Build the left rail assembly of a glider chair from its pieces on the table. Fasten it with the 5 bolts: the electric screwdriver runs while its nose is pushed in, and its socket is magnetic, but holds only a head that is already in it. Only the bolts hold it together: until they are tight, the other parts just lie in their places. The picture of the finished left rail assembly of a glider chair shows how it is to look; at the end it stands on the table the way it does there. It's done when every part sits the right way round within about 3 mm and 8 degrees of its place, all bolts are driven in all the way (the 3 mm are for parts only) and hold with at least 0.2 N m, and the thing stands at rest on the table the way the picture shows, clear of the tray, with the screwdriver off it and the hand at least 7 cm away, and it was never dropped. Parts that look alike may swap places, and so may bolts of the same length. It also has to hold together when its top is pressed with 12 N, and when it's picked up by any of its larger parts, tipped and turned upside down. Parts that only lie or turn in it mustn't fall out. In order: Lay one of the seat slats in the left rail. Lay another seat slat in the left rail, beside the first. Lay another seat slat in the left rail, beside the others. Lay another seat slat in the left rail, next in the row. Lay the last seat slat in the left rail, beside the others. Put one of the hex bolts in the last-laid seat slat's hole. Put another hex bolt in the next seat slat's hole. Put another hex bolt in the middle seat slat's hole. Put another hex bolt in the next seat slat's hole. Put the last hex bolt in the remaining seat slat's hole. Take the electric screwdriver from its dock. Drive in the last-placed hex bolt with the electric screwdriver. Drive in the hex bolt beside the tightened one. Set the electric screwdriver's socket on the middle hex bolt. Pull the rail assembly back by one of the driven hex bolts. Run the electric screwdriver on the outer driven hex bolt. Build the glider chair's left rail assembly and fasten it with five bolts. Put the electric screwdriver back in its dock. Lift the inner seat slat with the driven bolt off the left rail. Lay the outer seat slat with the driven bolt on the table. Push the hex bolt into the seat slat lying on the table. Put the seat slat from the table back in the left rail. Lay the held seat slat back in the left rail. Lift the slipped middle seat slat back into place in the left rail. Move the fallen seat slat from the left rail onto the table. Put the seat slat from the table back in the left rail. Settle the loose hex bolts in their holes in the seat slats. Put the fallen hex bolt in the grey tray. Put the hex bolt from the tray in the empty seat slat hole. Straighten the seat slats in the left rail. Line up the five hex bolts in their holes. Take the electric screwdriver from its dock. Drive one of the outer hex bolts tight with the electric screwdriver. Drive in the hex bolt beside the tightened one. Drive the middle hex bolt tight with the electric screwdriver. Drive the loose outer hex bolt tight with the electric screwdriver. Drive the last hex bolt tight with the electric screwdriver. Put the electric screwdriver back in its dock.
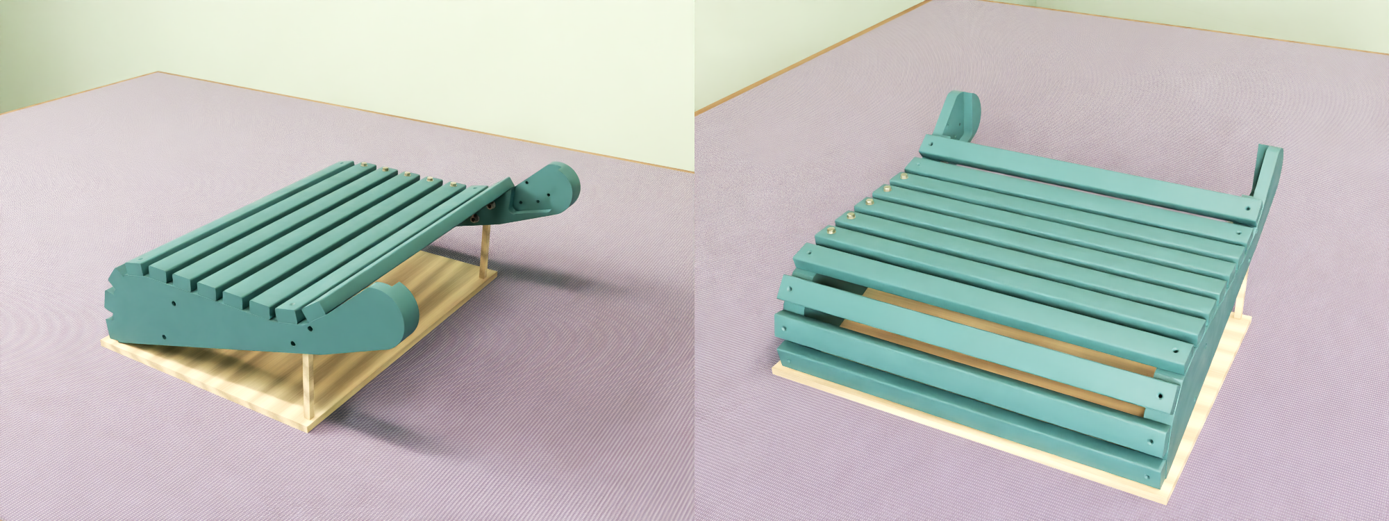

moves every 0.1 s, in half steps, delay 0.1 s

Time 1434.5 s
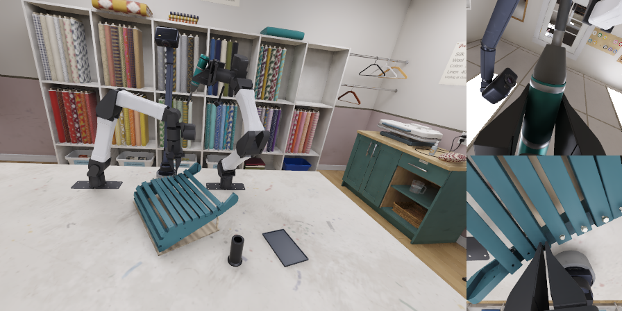C522 R443611463505600502405506471005 L453508497402484508490510401037

hold
hold
hold
hold
hold
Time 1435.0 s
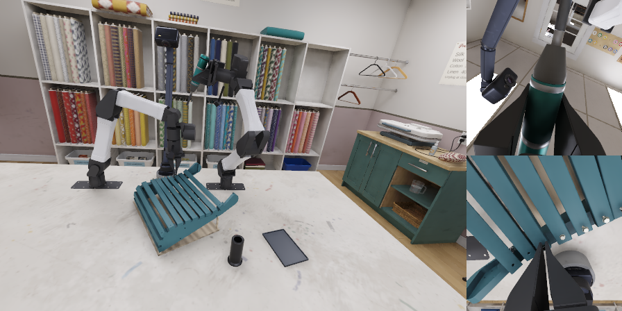C522 R443611463505600502405506470004 L453508497402484508490510401037

hold
hold
hold
hold
hold
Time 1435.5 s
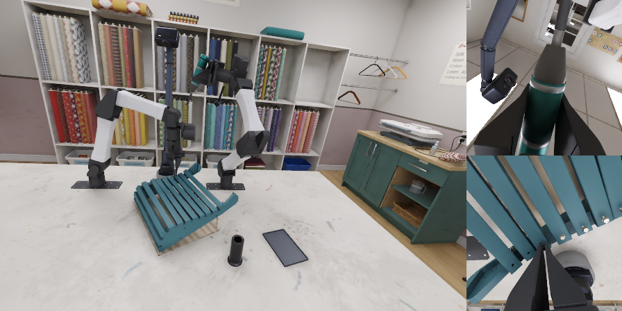C522 R443611463505600502405506470004 L453508497402484508490510401037

hold
hold
hold
hold
hold
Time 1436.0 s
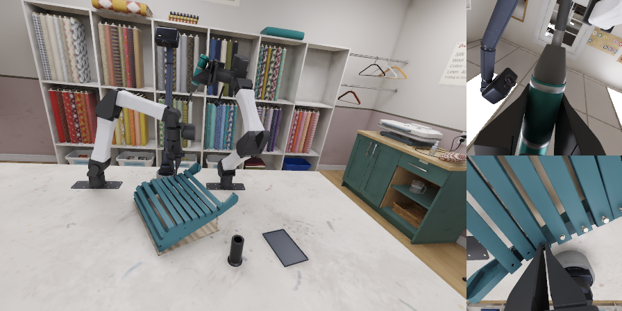C522 R443611463505600502405506470004 L453508497402484508490510401037

hold
hold
hold
hold
hold
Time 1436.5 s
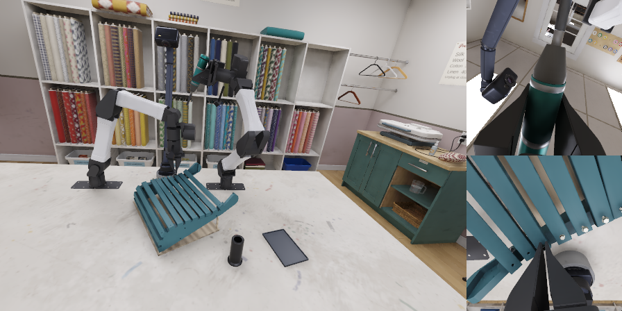C522 R443611463505600502405506470004 L453508497402484508490510401037

hold
hold
hold
hold
hold
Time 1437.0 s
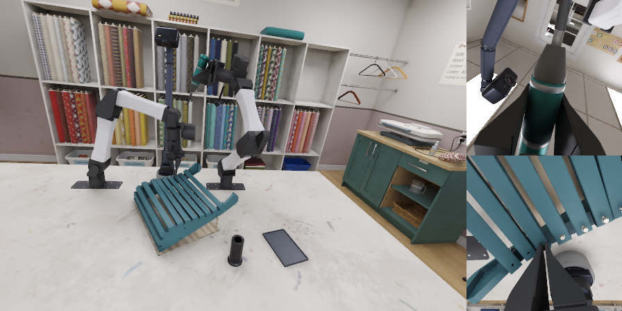C522 R443611463505600502405506470004 L453508497402484508490510401037

hold
hold
hold
hold
hold
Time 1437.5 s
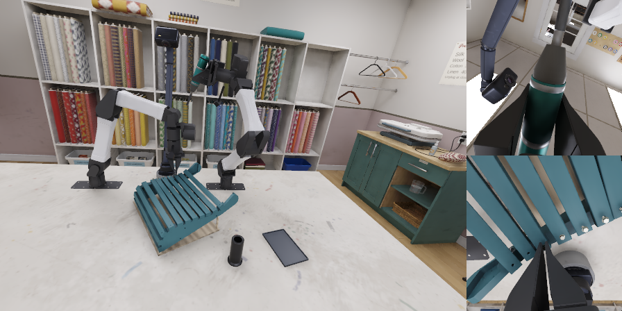C522 R443611463505600502405506470004 L453508497402484508490510401037

hold
hold
hold
hold
hold
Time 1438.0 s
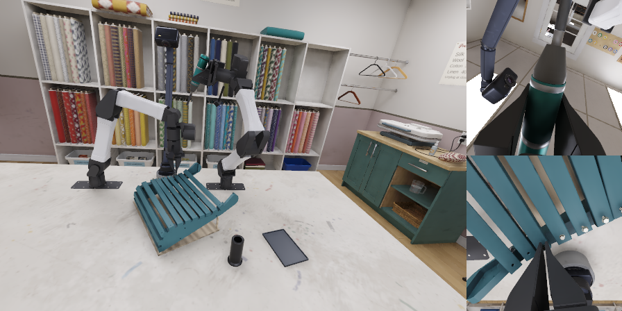C522 R443611463505600502405506470004 L453508497402484508490510401037

hold
hold
hold
hold
hold
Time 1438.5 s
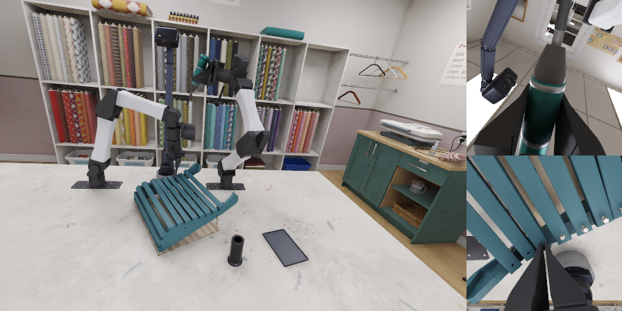C522 R443611463505600502405506470004 L453508497402484508490510401037

hold
hold
hold
hold
hold
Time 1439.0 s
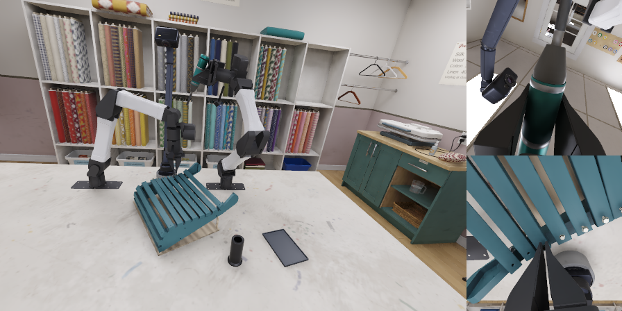C522 R443611463505600502405506470004 L453508497402484508490510401037

R489494495498496501514
R493494494498498499510
R498492493497500495500
R500492492
R500492494
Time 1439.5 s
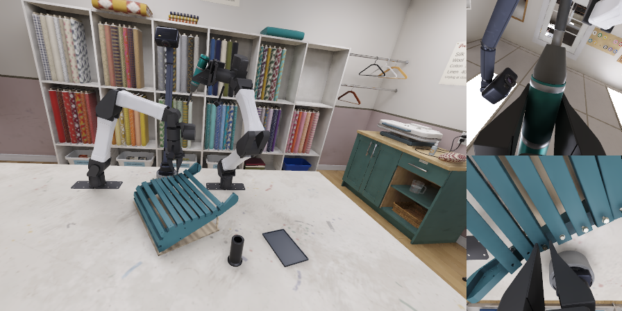C522 R443611463505600502405506470014 L453508497402484508490510401037

R501494496498500499500
R504498501499500504500
R504498507502514507500
R503496511503534509500
R503496509505568510500
R499502504505602510500
R494504500507628512500
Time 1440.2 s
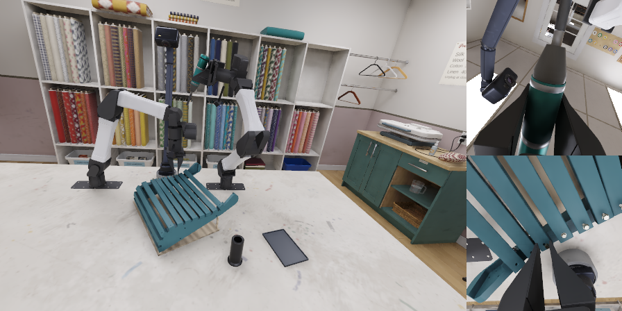C522 R444610464504600503403505476014 L453508497402484508490510401037

R490506497507646512500
R490506499507656510500
R488506499505662510500
R486506498505666510500
R487506500505666510500
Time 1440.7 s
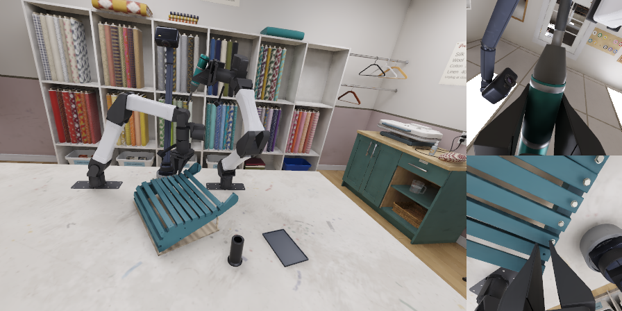C522 R445610463503600503408502539014 L453508497402484508490510401037

R489504503505666510500
R490504505505666510500
R490504505505666512500
R491504508505666510500
R494496507507666506500
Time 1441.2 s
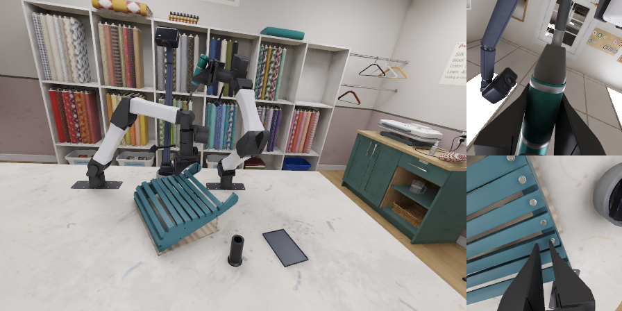C522 R444610462503600503466498594014 L453508497402484508490510401037

R498488508508666502500
R500486506508666500500
R500488506508664500500
R500486508508664500500
R503486509506664500500
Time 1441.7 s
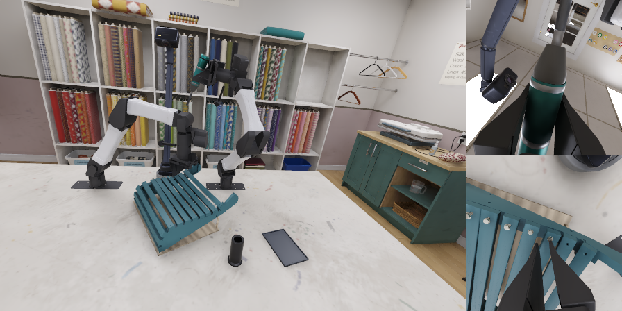C522 R443610462502600503546496589014 L453508497402484508490510401037

R508486509507664498500
R510486507507664498500
R512488503507664498500
R514488502507664498500
R515488505505650497500
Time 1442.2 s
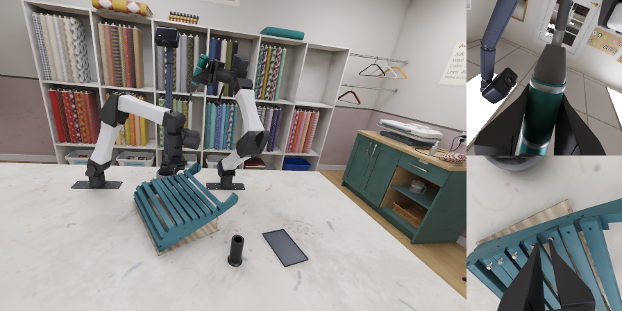C522 R441610463502600503596498529014 L453508497402484508490510401037

R517490507505630497500
R517490507503600497500
hold
hold
R509492505502526494500
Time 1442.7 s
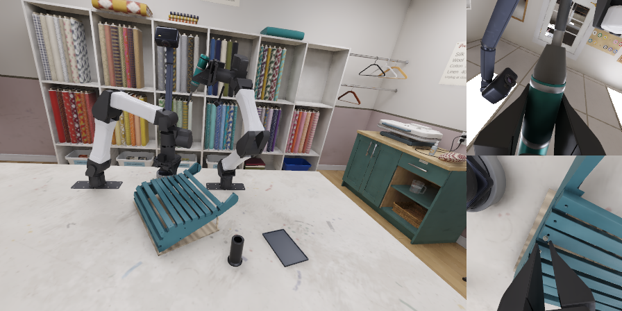C522 R441610463502600503594499466014 L453508497402484508490510401037

R505492506502514494500
hold
hold
hold
hold
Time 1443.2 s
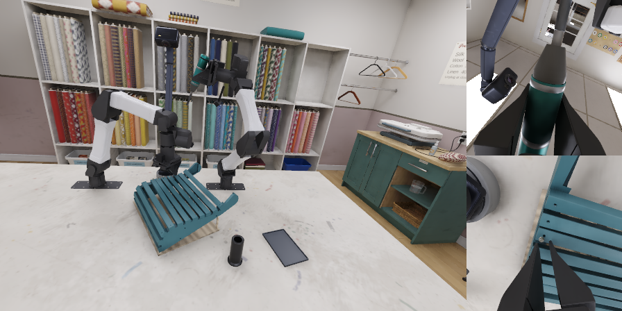C522 R442610463502600503590499456014 L453508497402484508490510401037

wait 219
R504490507500500494500
hold
R502494509497500495500
R502496509495500494500
R500500508
R498502506
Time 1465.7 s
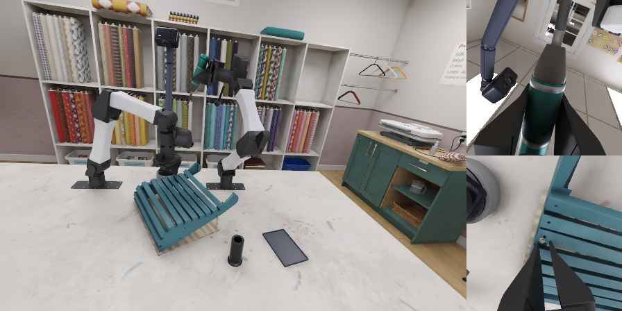C522 R442610464503600503590499456014 L453508497402484508490510401037

R499500502
hold
hold
R502492499497502495486
hold
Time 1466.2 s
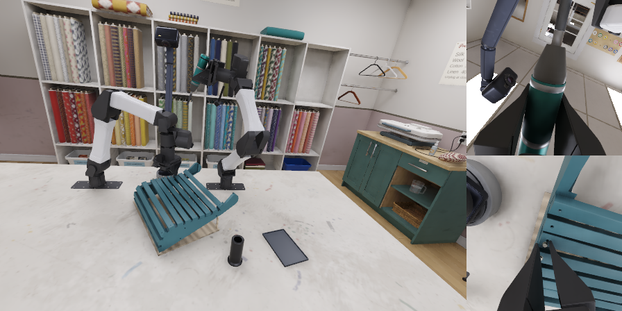C522 R442611464503600502590499457014 L453508497402484508490510401037

hold
R500492500497500497500
R500494500497498497500
R502498499498490499500
R504502495498478501500
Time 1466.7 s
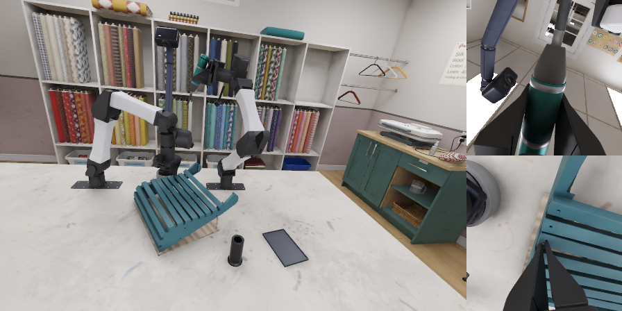C522 R442611464503600502590498456006 L453508497402484508490510401037

R504502493498450501500
R503502490496420501500
R503502497496392501500
R503502503496370499500
R503502503497358497500
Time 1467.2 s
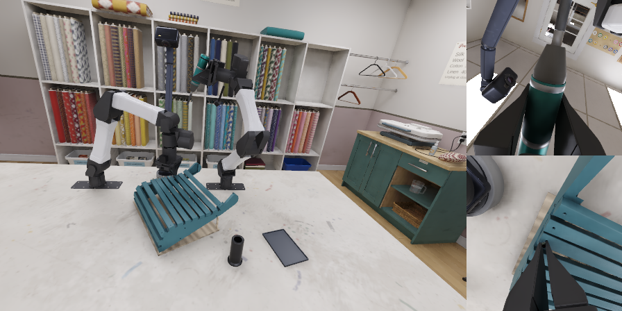C522 R442611464502600502597499474006 L453508497402484508490510401037

R503502503497352497500
R504502501497348497500
R504502501497348497500
R500502500497348497500
R500502500499348498500
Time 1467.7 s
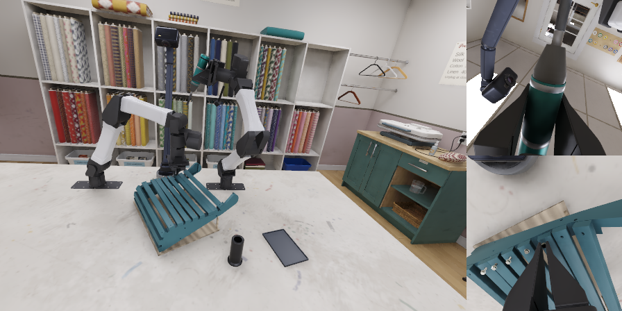C522 R443611465501600502591498542007 L453508497402484508490510401037

R498502499499348498500
R501502498499348498500
R502500499499348498500
R502498499498346499500
R501492498497348497500
